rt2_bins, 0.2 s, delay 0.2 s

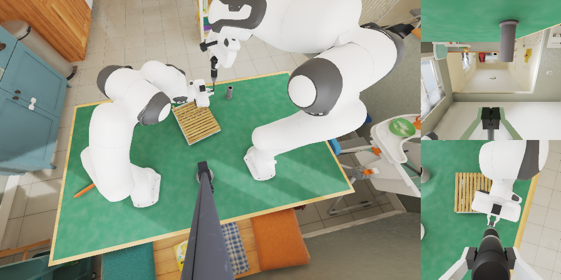R 510 -162 363, -11 39 -91, 96 28 0, 36. L 510 -150 142, 0 -100 -8, 100 0 0, 3. Camera -105 -12 887, 35 -7 -93, -21 -98 0

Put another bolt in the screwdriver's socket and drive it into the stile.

0 128 128 128 128 128 128 255 128 128 128 128 128 128 236
